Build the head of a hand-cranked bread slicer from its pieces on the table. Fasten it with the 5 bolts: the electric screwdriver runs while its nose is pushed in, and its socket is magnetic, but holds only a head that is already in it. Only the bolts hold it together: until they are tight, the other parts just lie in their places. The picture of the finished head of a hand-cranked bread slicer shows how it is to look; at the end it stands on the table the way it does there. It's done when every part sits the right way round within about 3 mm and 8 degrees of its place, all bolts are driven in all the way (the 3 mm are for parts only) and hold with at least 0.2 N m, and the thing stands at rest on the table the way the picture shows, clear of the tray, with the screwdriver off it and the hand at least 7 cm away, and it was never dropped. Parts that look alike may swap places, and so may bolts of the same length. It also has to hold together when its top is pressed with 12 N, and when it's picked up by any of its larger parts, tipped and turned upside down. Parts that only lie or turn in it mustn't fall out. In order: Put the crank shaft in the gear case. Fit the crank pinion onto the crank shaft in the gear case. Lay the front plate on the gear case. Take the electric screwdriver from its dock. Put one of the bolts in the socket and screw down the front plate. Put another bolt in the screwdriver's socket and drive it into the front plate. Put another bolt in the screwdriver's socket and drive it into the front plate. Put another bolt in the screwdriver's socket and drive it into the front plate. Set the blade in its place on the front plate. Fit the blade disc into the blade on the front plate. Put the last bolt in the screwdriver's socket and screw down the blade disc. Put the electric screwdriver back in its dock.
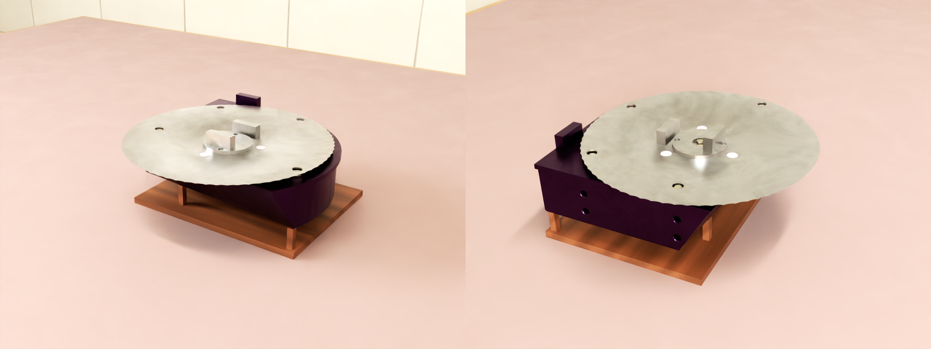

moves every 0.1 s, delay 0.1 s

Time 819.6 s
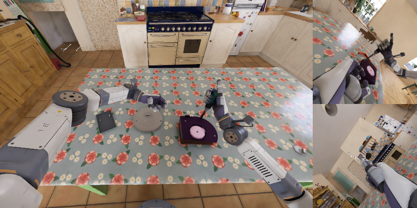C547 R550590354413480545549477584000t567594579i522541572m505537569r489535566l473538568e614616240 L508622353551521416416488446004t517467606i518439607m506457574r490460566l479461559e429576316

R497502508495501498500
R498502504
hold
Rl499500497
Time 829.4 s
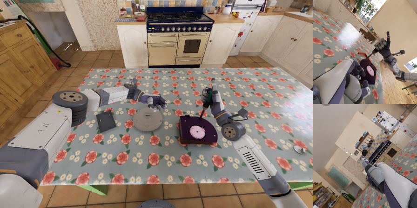C547 R548593359413487547549482585000t568594579i522541572m505537568r489534566l472537567e607622242 L508622353551521416416488446004t517467606i518439607m506457574r490460566l479461559e429576316

hold
hold
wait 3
R501502500
R501499500
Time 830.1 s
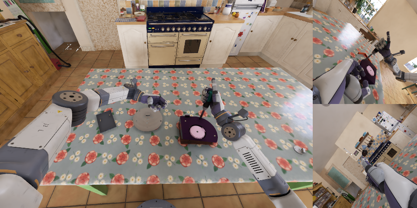C547 R548593359413487547549482585000t568594579i522541571m505537568r489534566l473537567e607622241 L508622353551521416416488446004t517467606i518439607m506457574r490460566l479461559e429576316

R501497500
R501494500
R501488499500500500500e496502501
R500481499
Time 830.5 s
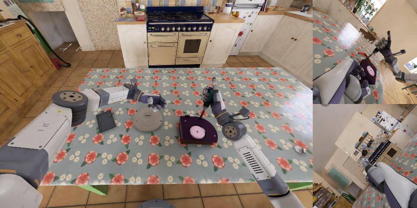C547 R548591358413486547549483585000t568594579i522541571m505537568r489534566l473537567e605623241 L507622353551521416416488446004t517467606i518439607m506457574r490460566l479461559e428576316

R500479499
R501479500
R501486501
R500494501
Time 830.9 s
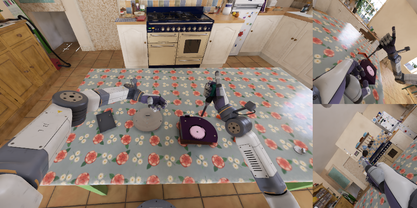C547 R549583358413487547549482585000t568594579i522541571m505537568r489534566l473537567e602626242 L508622353551521416416488446004t517467606i518439607m506457574r490460566l479461559e429576316

hold
hold
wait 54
Lt501503504i499497505m500500503
Lt501512512i498485514m500498516
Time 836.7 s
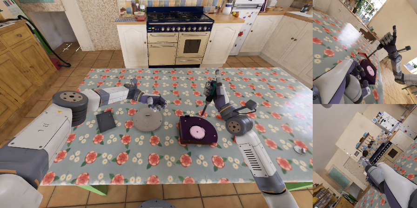C547 R549582359413487547549482585000t568594579i522541571m505537568r489534566l473537567e601626243 L508622353551521416416488446004t517467606i518439607m506457574r490460566l479461559e429576316

Lt500528518i502469518m499480539
Lt500535514i503463511m499449547
Lt498530506i505471502m501447534
Lt498520499i505486498m502456512
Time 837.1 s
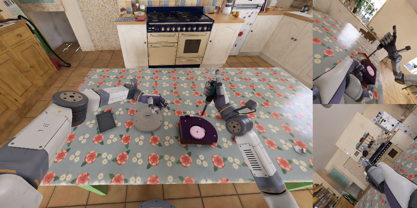C547 R549582359413487547549482585000t568594579i522541571m505537568r489534566l473537567e601626243 L508622353551521416416488446053t518492624i518408626m505439613r490460566l479461559e429576316

Lt498510498m501478501
hold
hold
hold
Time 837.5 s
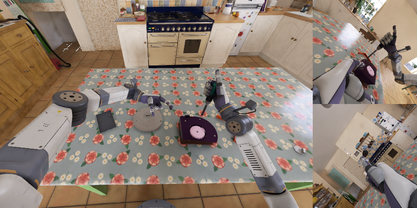C547 R549582359413487547549482585000t568594579i522541571m505537568r489534566l473537567e601626243 L508622353551521416416488446096t515512623i523394624m506394626r490460566l479461559e429576316

hold
L495501500502501502500
L484503502505503505500
L471505505509505508500t500499500i500501500m500501499
L459508507513508511500
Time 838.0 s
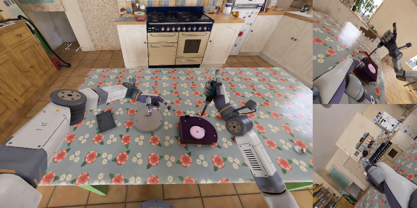C547 R549582359413487547549483585000t568594579i522541571m505537568r489534566l473537567e600626243 L503623353547527416415487448096t515512623i523394624m506394626r490460566l479461559e428575316

L452508508516509513500t500496501i500504501m500504499
L450508509518509514500m500504500e486476501
Re498501499 L450507509518510514500t500492501i501507501m500506500
L451507508519510513500t500495502i500503501m500502501
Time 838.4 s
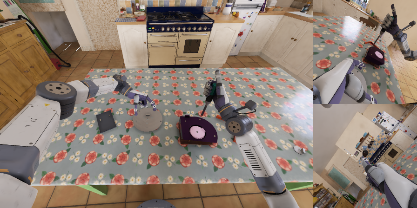C547 R549583359413487547549482585000t568594579i522541571m505537568r489534566l473537567e601626243 L482629357529554421412482455096t515509624i523398625m506398625r490460566l479461559e422567316

L452509507519510512500t500486502i500506501m500506501r500500499l500500499
L451509508519510511500t500472501i499513502m500513501r500500497l500500498
L450510509519510511500t501471500i499514502m500514500l501500497e476487492
Re500501500 L449509510521509510500t502465494i499518500m500518498r500500497
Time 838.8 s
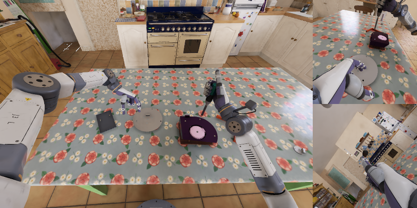C547 R549582359413487547549482585000t568594579i522541571m505537568r489534566l473537567e600626243 L461633361507577436410478463064t515487626i523409627m506408626r490460564l479461558e414559315

L450510508521509509500t500509498i501504498m500504499r500500502l500500502e471486487
Re503492498 L451509506521510509500t499517499m500501500r500500502
L452513504520510508500e466498480
L450510507522509507500r500500501
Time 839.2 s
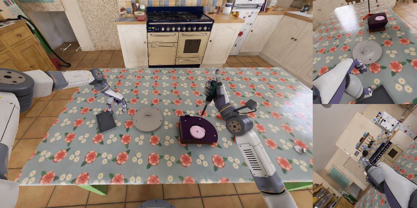C547 R549582359413487547549482585000t568594579i522541571m505537568r489534566l473537567e600627243 L439638365489592463408476468054t516486624i524417626m506416625r490460565l479461559e403553310

L452514506520509506500i500499500
L460515506517507505500
L473518504511505503500
L485520502506503501500
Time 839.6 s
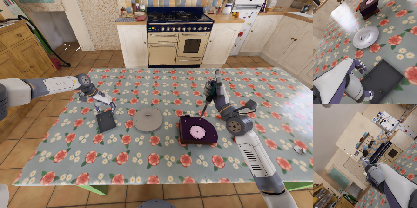C547 R549582359413487547549482585000t568594579i522541571m505537568r489534566l473537567e600626243 L420644369478597490407477472060t515491624i524416625m506416625r490460566l479461559e390553301

L494517500
L498510500
L500502500
hold
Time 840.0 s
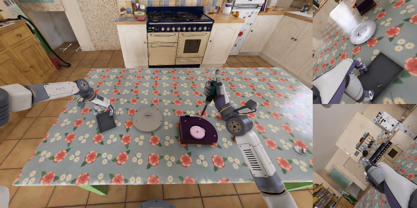C547 R549582359413487547549483585000t568594579i522541571m505537568r489534566l473537567e600626243 L417650370478597494406477473060t515491624i524416625m506416625r490460566l479461559e389557300

hold
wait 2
L500501500
L500503499
L500504499
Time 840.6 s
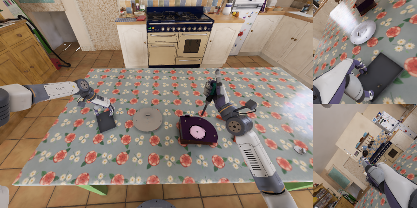C547 R549582359413487547549482585000t568594579i522541571m505537568r489534566l473537567e600626243 L417650370478597494406477473060t515491624i524416625m506416625r490460566l479461559e389557300

L500505500
L500505500
L500504499
L500500500m500499500
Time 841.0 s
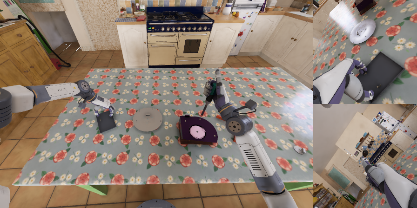C547 R549582359413487547549482585000t568594579i522541571m505537568r489534566l473537567e600626243 L417651370478597494406477473059t515491624i524416625m506417625r490460566l479461559e389558300

L500499500m501498500
hold
hold
hold
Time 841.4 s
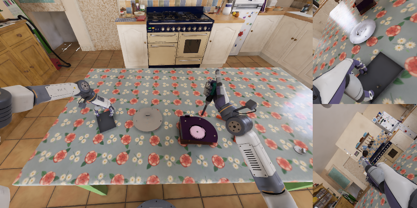C547 R549582359413487547549482585000t568594579i522541571m505537568r489534566l473537567e600626243 L417651370478597494406477473060t515491624i524416625m507416625r490460566l479461559e389558300

Lm500499501
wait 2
L499500499
L498500499m499499500
L497500499
L496500499
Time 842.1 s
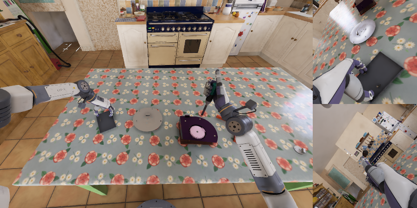C547 R549582359413487547549483585000t568594579i522541571m505537568r489534566l473537567e600626243 L417651369478597494406477473060t515491624i524416625m506415626r490460566l479461559e389558300

L494500499
L493501498m500501500
L493501497
L492501497
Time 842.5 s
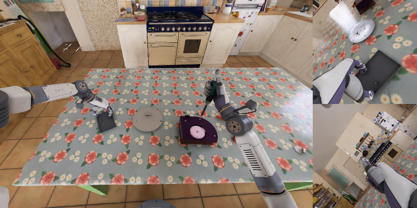C547 R549582359413487547549482585000t568594579i522541571m505537568r489534566l473537567e600626243 L414651369478597494406477473060t515491624i524416625m506415626r490460566l479461559e388559299

L492499498
L496492499
L500484500
L504478501
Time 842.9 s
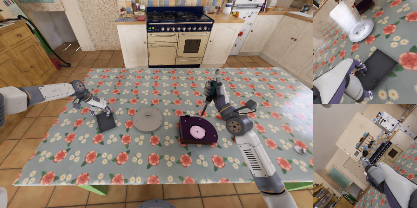C547 R549582359413487547549483585000t568594579i522541571m505537568r489534566l473537567e600626243 L412649368478597494406477473060t515491624i524416625m506416626r490460566l479461559e387558298

L504477501
L504479500
L502485500
L501492500
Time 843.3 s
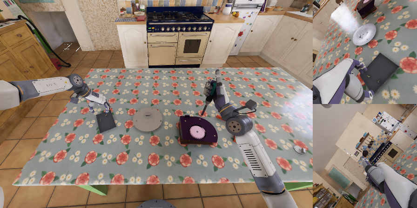C547 R549582359413487547549482585000t568594579i522541571m505537568r489534566l473537567e600626243 L414641368478597494406477473060t515491624i524416625m506416626r490460566l479461559e385553297

hold
hold
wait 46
L497500497
L488501492
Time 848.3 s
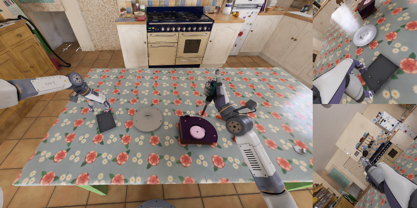C547 R549582359413487547549482585000t568594579i522541571m505537568r489534566l473537567e600626243 L414639368478597494406477473060t515491624i524416625m506416626r490460566l479461559e385552297

L478503486500500501500
L471504481
L471506481
L480512486
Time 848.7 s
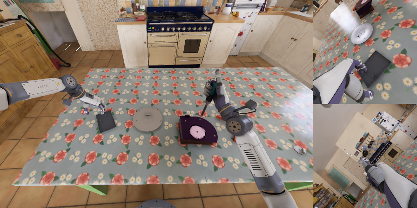C547 R549582359413487547549483585000t568594579i522541571m505537568r489534566l473537567e600626243 L406641363477597494407476473060t515491624i524416625m506416626r490460566l479461559e380552291

L488517492
L496518498
L499514501500499500500
hold
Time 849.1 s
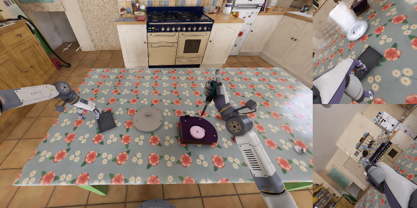C547 R549582359413487547549482585000t568594579i522541571m505537568r489534566l473537567e600626243 L400646359477597494407476473060t515491624i524416625m506416626r490460566l479461559e378555289

hold
hold
hold
hold
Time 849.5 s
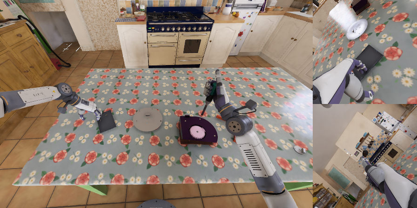C547 R549582359413487547549482585000t568594579i522541571m505537568r489534566l473537567e600626243 L400648359477597493407476473060t515491624i524416625m506416626r490460566l479461559e378556289

hold
L500501499
L500503499
L500504500
L501505500
L501505500
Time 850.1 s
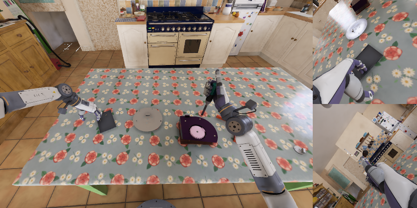C547 R549582359413487547549482585000t568594579i522541571m505537568r489534566l473537567e600626243 L400649359477597493407476473060t515491624i524416625m506416626r490460566l479461559e378556289

L500505499
hold
L500502499
L500501500
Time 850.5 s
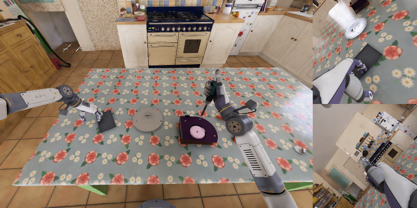C547 R549582359413487547549482585000t568594579i522541571m505537568r489534566l473537567e600626243 L400651359477597493407476473060t515491624i524416625m506416626r490460566l479461559e378557290

hold
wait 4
L501499500
L502499501
L503500501
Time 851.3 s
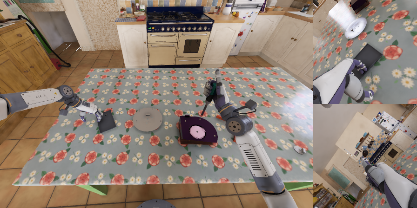C547 R549582359413487547549482585000t568594579i522541571m505537568r489534566l473537567e600626243 L400651359477597493407476473060t515491624i524416625m506416626r490460566l479461559e379557290

L504500501
L505501502
L507501503
L508500503
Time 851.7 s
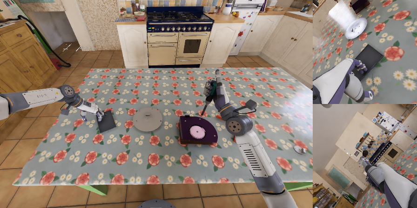C547 R549582359413487547549482585000t568594579i522541571m505537568r489534566l473537567e600626243 L402651360477597493407476473060t515491624i524416625m506416626r490460566l479461559e379557291

L508499502
L504494500
L500488499
L496481499
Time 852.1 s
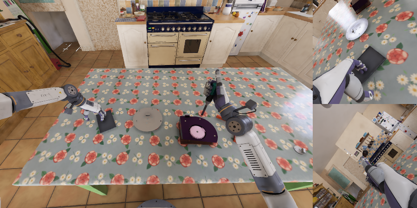C547 R549582359413487547549483585000t568594579i522541571m505537568r489534566l473537567e600626243 L405651361477597493407476473060t515491624i524416625m506416626r490460566l479461559e380557291

L495478498
L495478499e496486495
L495482499
L497490499
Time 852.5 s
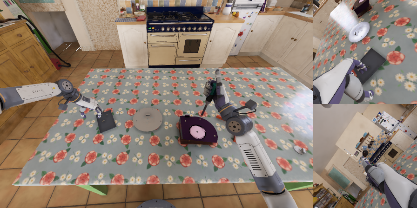C547 R549582359413487547549482585000t568594579i522541571m505537568r489534566l473537567e600626243 L403643360477597494407476473060t515491624i524416625m506416626r490460566l479461559e378552289

L499497499
hold
hold
hold
hold
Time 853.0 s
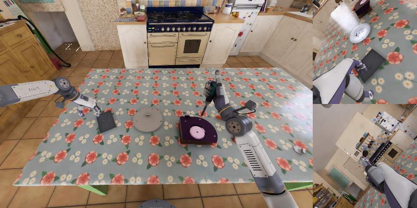C547 R549583359413487547549483585000t568594579i522541571m505537568r489534566l473537567e600626243 L402640360477597493407476473060t515491624i524416625m506416626r490460566l479461559e377551288

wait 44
Lt500503501i499495501m500507498
Lt500510501i496488501m499526485
Lt500517500i494483499m499537467
Lt500517498i494485497m500529458
Lt500512498i495491497m501515465
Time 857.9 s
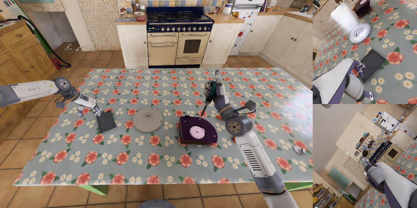C547 R549583359413487547549482585000t568594579i522541571m505537568r489534566l473537567e600626243 L402640360477597493407476473063t515500625i520404626m505441610r490460566l479461559e377551288

hold
Lm501501492
Lm500501497
hold
